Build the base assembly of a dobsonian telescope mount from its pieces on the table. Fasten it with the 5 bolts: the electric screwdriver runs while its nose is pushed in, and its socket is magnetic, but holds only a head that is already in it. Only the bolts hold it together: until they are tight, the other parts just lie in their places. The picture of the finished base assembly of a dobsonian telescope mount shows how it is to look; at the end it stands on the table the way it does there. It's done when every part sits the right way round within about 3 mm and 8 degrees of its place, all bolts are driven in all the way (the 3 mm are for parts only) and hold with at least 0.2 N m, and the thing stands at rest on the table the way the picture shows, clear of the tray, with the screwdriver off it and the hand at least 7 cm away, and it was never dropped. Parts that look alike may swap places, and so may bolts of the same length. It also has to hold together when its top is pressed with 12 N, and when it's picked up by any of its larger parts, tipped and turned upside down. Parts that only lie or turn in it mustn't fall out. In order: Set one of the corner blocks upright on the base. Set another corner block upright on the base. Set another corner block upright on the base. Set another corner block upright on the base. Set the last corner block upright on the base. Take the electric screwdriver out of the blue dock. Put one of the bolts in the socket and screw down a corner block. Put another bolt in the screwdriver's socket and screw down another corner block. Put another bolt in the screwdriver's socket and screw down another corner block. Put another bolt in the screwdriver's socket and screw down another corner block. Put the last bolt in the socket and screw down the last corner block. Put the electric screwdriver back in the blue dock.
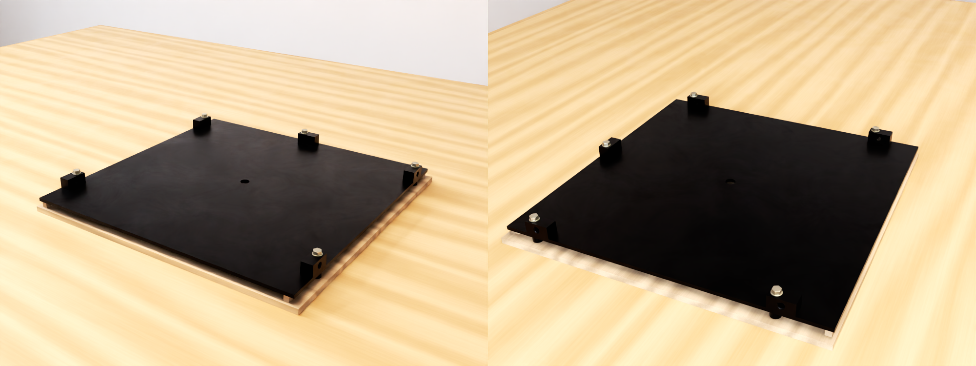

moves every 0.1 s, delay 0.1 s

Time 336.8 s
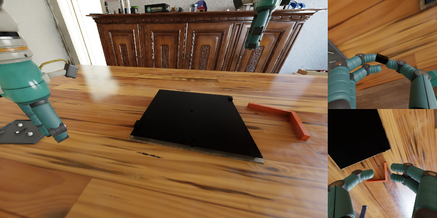C533 R572509355500600500555500584032t500475629i512524631m488523630e607470291 L447546299500600500581500441012t500515632i512481634m488491630e381474267

R501469500e498475501
R500479500
R500486500e499487500
R500494500
hold
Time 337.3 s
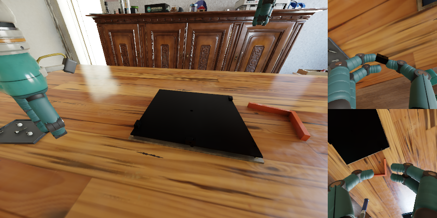C533 R572496355500600500555500584032t500475629i512524631m488523630e606458291 L447544299500600500581500441012t500515632i512481634m488491630e381473267

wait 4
R500500500
hold
hold
B500500496
B500500486
B500500474
B500500463
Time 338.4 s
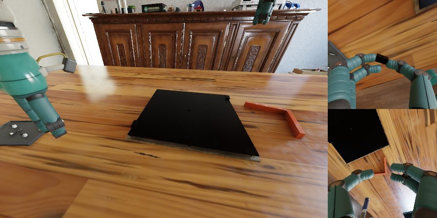C533 R573496354500600500556500583032t500475629i512524631m488523630e606457291 L448544299500600500580500440012t500515632i512481634m488491630e381473267

B499500454
B499500445
B500500436
B500499431
L500500500 B499499426
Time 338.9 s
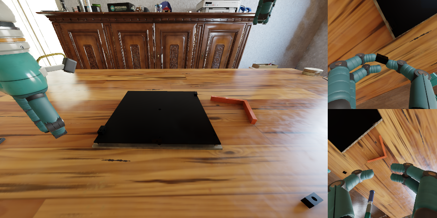C532 R570494353500600500556500583032t500475629i512524631m488523630e601456292 L445542298500600500580500440012t500515632i512481634m488491630e376471264

B499500423
B499500423
B500500424
B500500427
B500500432
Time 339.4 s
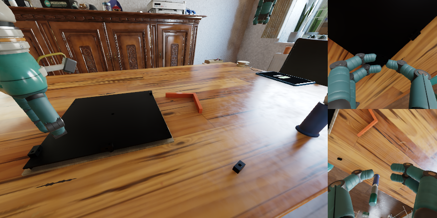C533 R572495349500600500557500582032t500475629i512524631m488523630e603457288 L446543297500600500579500439012t500515632i512481634m488491630e377472263

B499500438
B499500444
B500500453
B500500464
B500499475
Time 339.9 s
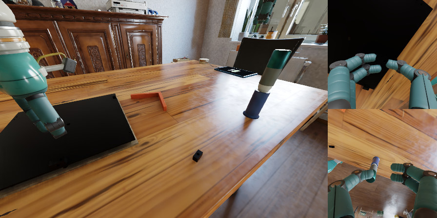C532 R570497347500600500556500583032t500475629i512524631m488523630e603459284 L445545293500600500580500440012t500515632i512481634m488491630e377474261

B500499486
hold
hold
hold
hold
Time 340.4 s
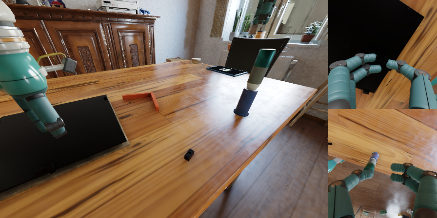C532 R568495352500600500555500583032t500475629i512524631m488523630e603457289 L444543297500600500581500441012t500515632i512481634m488491630e377472266

hold
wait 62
L497499501
L492498502
L484497505500501500500
L474496508
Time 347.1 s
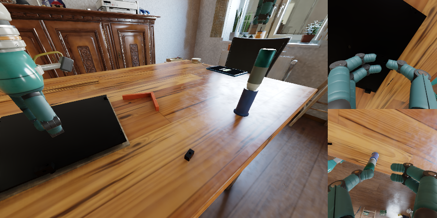C532 R568495352500600500555500583032t500475629i512524631m488523630e602457289 L441543298500600500580500440012t500515632i512481634m488491630e376472265

L465496510500501500500
L458496512500501500500
L454496513500502500500
L453498514500502500500
L454500514500502500500
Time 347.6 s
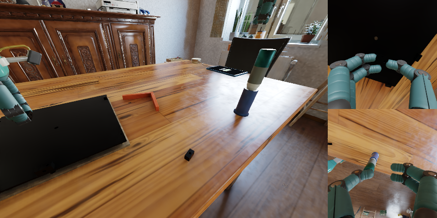C532 R568495352500600500555500583032t500475629i512524631m488523630e603457289 L420541304501600500579500438012t500515632i512481634m488491630e369466254

L453503514
L453506514500501501500
L452507514500502501500
L453510514
L456513513501502500500e500502500
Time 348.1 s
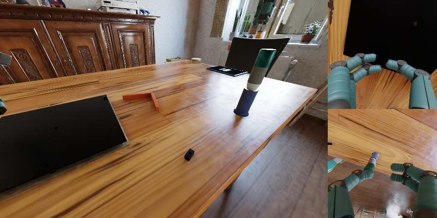C532 R568495352500600500555500583032t500475629i512524631m488523630e603457289 L394543313500600500577500436012t500515632i512481634m488491630e366463247

L462514511
L471512509
L480511506500501501500
L488506504
L495503501
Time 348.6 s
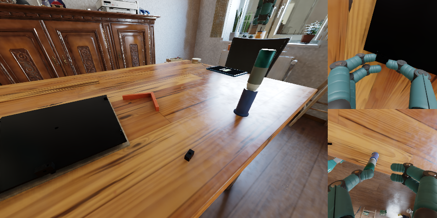C532 R568496352500600500555500583032t500475629i512524631m488523630e603457289 L377550318500600500575500434012t500515632i512481634m488491630e366466248

L499502500
hold
hold
hold
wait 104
L500503500
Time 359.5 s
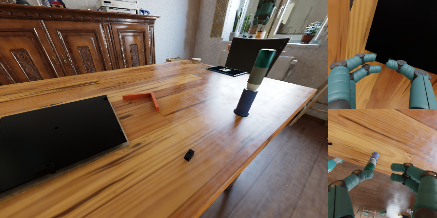C532 R568496352500600500555500583032t500475629i512524631m488523630e602457289 L377551318500600500575500434012t500515632i512481634m488491630e366467248

L500506500
L500510500
L500512500
L500510500
L501506500
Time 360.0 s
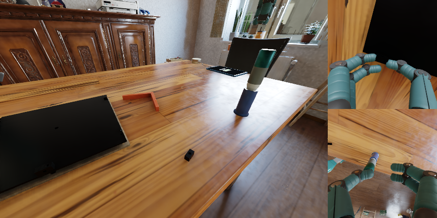C532 R568496352500600500555500583032t500475629i512524631m488523630e602457289 L377555318500600500575500434012t500515632i512481634m488491630e366469249

L501504500
hold
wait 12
L500501500
hold
hold
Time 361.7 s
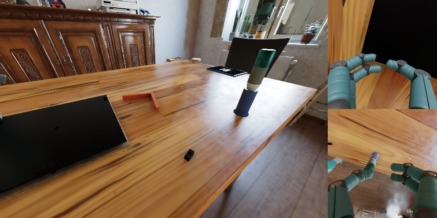C532 R568496352500600500555500583032t500475629i512524631m488523630e602457289 L377556318500600500575500434012t500515632i512481634m488491630e367470249

hold
hold
hold
hold
hold
hold
L499501499
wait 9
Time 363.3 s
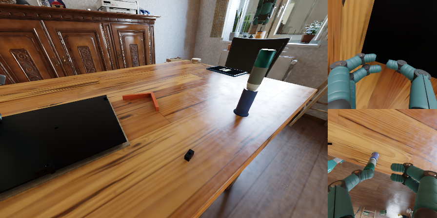C532 R568496352500600500555500583032t500475629i512524631m488523630e602457289 L377556318500600500575500434012t500515632i512481634m488491630e366470249

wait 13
Lt500495498i500509497
Lt500498499i500504499
Lt500501500i500500501
Lt500502500i500498500m500498500
Lt500503500i500497500m500496500
Lt500504500i500496500m500495500
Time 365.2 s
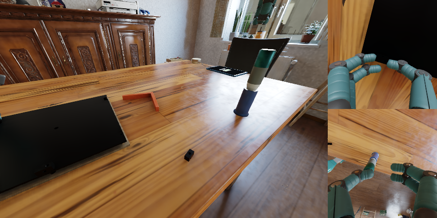C532 R568496352500600500555500583032t500475629i512524631m488523630e602457289 L377556318500600500575500434015t500517632i512480634m488490630e366470249

Lt500508499i500492499m500489500
Lt500507498i500491498m500489500
Li500492497m500491500
Li500499498
Lt500500499i500504499
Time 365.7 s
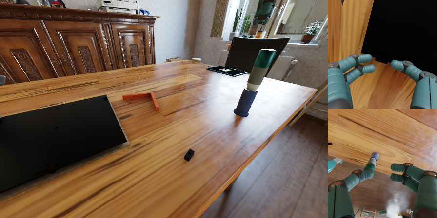C532 R568496352500600500555500583032t500475629i512524631m488523630e602457289 L377557318500600500575500434034t500525630i512471631m488477630e367470249

hold
hold
hold
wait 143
R498501499i500501500m500501500 L500498500
R493502497 L500496500
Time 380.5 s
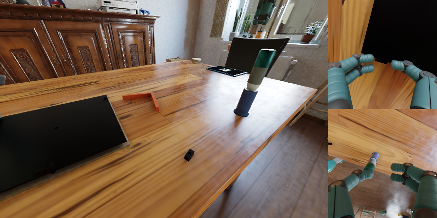C532 R568496352500600500555500583032t500475629i512524631m488523630e602457289 L377557318500600500575500434032t500525629i512476630m488476630e367470249

R486505494t500499500i500502500m500502500 L500491500
R478508491500499500500i500501500 L501485500
R471512487t500498500i500501500m500502500 L501477500
R465515483500499500500t500499500 L500469501
R463517480t500499500i500501500 L499467500
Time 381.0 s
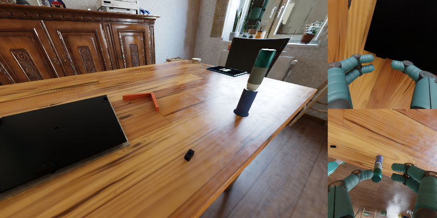C532 R559499348500600500554500584035t500474629i512525631m488525630e601459290 L377550318500600500575500434032t500525629i512476630m488476630e366467248

R464519477500499500500t500499500i500501500 L500468500
R467521476i500502500m500501500 L500473500
R469523474499498501500t500499500 L500480500
R471525472t500498500m500502500e496512502 L500489500
R473527471500499500500
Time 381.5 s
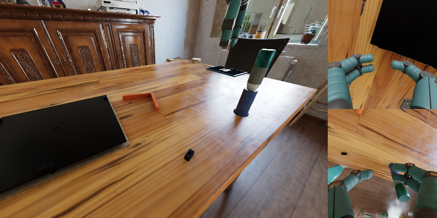C532 R541509338501600500553499585037t500472629i512527631m488527630e598466292 L377535318500600500575501434032t500525629i512476630m488476630e365460246

R475528469500499500500i500501500 L500499500
R476529467
R479531466500499500500t500499500i500502499m500501500
R481534464500498500500
R483534463t500498500i500502500m500502500
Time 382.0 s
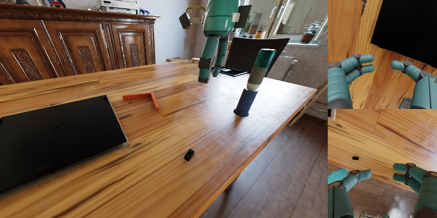C532 R526526319501600500551499586041t500471629i512528631m488528630e595475293 L377533318500600500575500434032t500525629i512476630m488476630e365460245

R484536460
R487536461500499501500m500501500
R491533465
R494526472499499500500e496516497
R497518480
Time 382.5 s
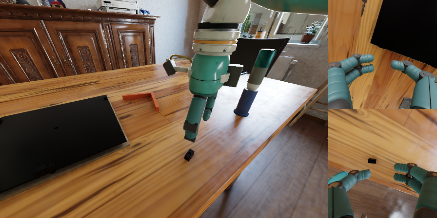C532 R518545298500600501549500587044t500469629i512530631m488530630e592489291 L377533318500600500575500434032t500525629i512476630m488476630e365460245

R498510488500499500500
hold
hold
hold
hold
hold
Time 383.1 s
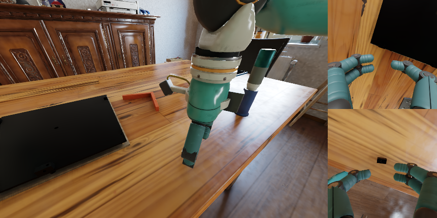C532 R516550292500600500548500588044t500469629i512530631m488530630e591492291 L377533318500600500575500434032t500525629i512476630m488476630e365460245

R500500500
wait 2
Rt500499502i500502502m500502502
Rt500491509i500511510m500511510
Rt500475517i500527516m500527516
Rt500467515i500532514m500532514
Rt500470507i500527506m500527506
Rt500482500m500514501
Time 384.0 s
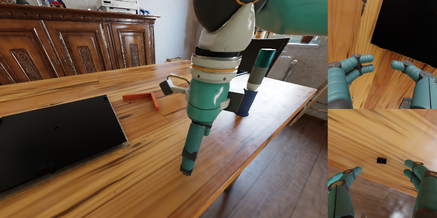C532 R516550292500600500548500588104t500440647i512561647m488561647e591492291 L377533318500600500575500434032t500525629i512476630m488476630e365460245

Rt500490498i500509499m500510499
hold
hold
Ri500501500
hold
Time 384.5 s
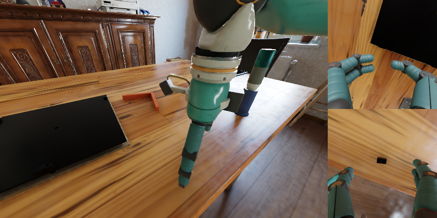C532 R516550292500600500548500588126t500425645i512574647m488574646e591492291 L377533318500600500575500434032t500525629i512476630m488476630e365460245

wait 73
Rt500502500i500498500m500498500
Rt500511500i500490500m500489500
Rt500506502i500497501m500497501
R499500500500499500500t500511503i500493502m500492502
R497500501500498500500t500517503i500487503m500487503
R497501502500498500500t500519502i500484503m500484503
R496501502500497500500t500519501i500484502m500485502
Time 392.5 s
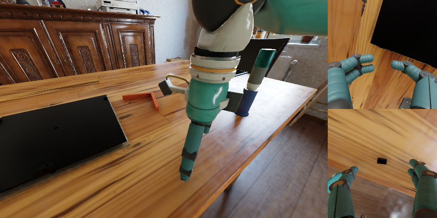C532 R516550293500600500547500589106t500440648i512563649m488563649e590492291 L377533318500600500575500434032t500525629i512476630m488476630e365460245

R496501501500497500500t500511499i500491500m500491500
R496500501500497500500t500510498i500491499m500491499
R496502502500497500500
R497503502500497500500t500512496i500488497m500488497
R498505501t500514496i500486497m500486497
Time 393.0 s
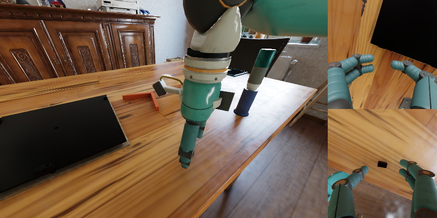C532 R514551294500600500542500591067t500461648i512545650m488545650e588492292 L377533318500600500575500434032t500525629i512476630m488476630e365460245

R498508501500499500500t500523492i500477494m500477494
R498510501500499500500t500524492i500476494m500476494
R499509501t500520494i500479495m500479495
R500507500t500489505i500504502m500504502
R500505500i500510504m500510504
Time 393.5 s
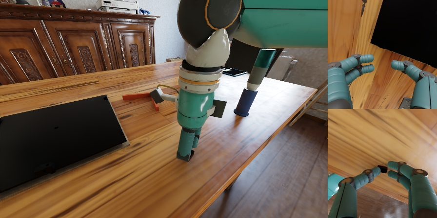C532 R513555294500600500539500592009t500490639i512516643m488516643e587494291 L377533318500600500575500434032t500525629i512476630m488476630e365460245

Rt500479508
R500506498t500479507
Rt500480506
Rt500495501
Rt500500499
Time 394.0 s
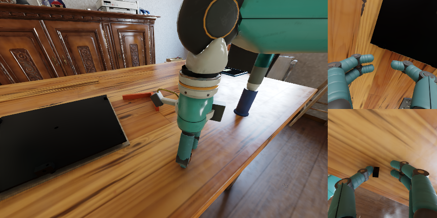C532 R513557294500600500539500592039t500470646i512525647m488526646e587495291 L377533318500600500575500434032t500525629i512476630m488476630e365460245

Rt500503499
Rt500503499
Rt500503500
hold
Rt500501500i500499500m500499500
Rt500505500i500495500m500495500
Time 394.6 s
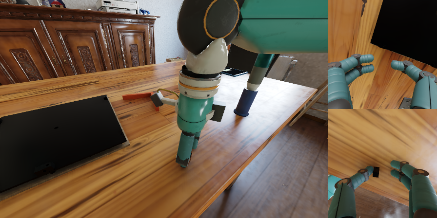C532 R513557294500600500539500592036t500472646i512526647m488526646e587495291 L377533318500600500575500434032t500525629i512476630m488476630e365460245

Rt500505500
Rt500505500i500495500m500495500
Rt500505500i500495500m500495500
Rt500505500i500495500m500495500
Rt500505500i500495500m500495500
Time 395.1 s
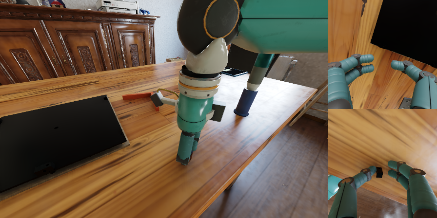C532 R513557294500600500539500592025t500478646i512520647m488520646e587495291 L377533318500600500575500434032t500525629i512476630m488476630e365460245

Rt500505500i500495500m500495500
Rt500505500i500495500m500495500
Rt500505500i500495500m500495500
Rt500505500i500495500m500495500
Rt500505500i500495500m500495500
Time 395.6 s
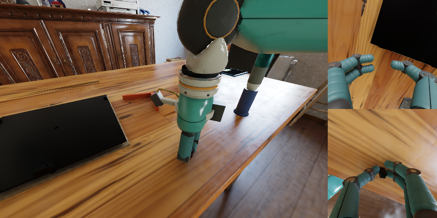C532 R513557294500600500539500592010t500486646i512512647m488513647e587495291 L377533318500600500575500434032t500525629i512476630m488476630e365460245

Rt500501500i500495500m500499500
Ri500495500
Rt500505498i500498499m500496498
Rt500508497i500497498m500493498
Rt500508497m500493498
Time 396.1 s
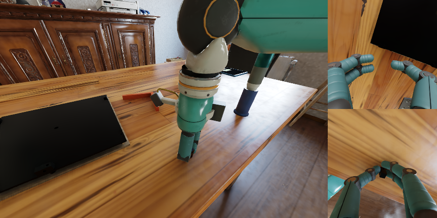C532 R513557294500600500539500592003t500488646i512506646m488511647e587495291 L377533318500600500575500434032t500525629i512476630m488476630e365460245

Rt500507497m500492497
hold
hold
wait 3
Rt500506498
hold
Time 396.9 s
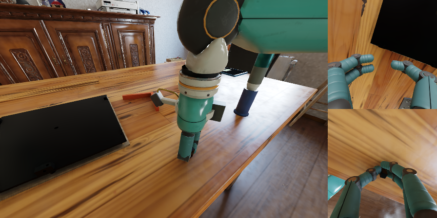C532 R513557294500600500539500592001t500490645i512504645m488511647e587495291 L377533318500600500575500434032t500525629i512476630m488476630e365460245

hold
hold
hold
Rt500503499m500496499
Rt500499500m500501500
Rt500498500i500502500m500502500
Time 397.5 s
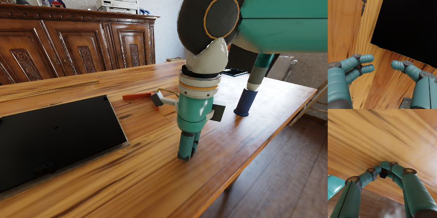C532 R513557294500600500539500592001t500489646i512504645m488511647e587495291 L377533318500600500575500434032t500525629i512476630m488476630e365460245

Rt500497500i500504500m500503500
Rt500496500i500505500m500504500
Rt500491500i500511501m500509500
Rt500485499i500518501m500514499
Rm500511499
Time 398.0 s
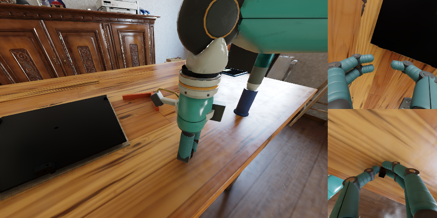C532 R513557294500600500539500592012t500484646i512510645m488516647e587495291 L377533318500600500575500434032t500525629i512476630m488476630e365460245

Rt500494500m500505500
hold
R500499500i500502500
R500497500t500499500i500502501m500501500
R501494500500501500500t500496500i500505501m500504500
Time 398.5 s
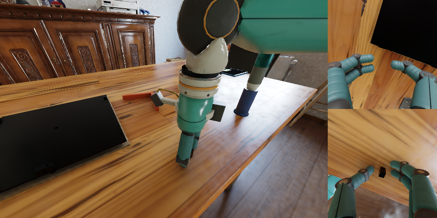C532 R513557294500600500539500592036t500473646i512525646m488526647e587495291 L377533318500600500575500434032t500525629i512476630m488476630e365460245

R503492499500502500500
R505490497500503500500
R506490497500504500500
R506492498500505500500
R505494497500505500500
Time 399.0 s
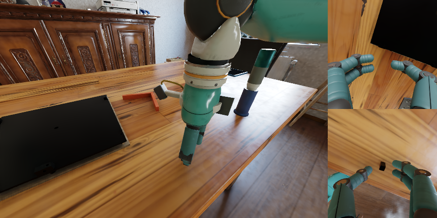C532 R515552293500600500544500590043t500469646i512529647m488530647e589493291 L377533318500600500575500434032t500525629i512476630m488476630e365460245

R504497498
R502499499500501500500
hold
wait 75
Rt500504500i500496500m500496500
R498500501498499498500t500505500i500494500m500494500
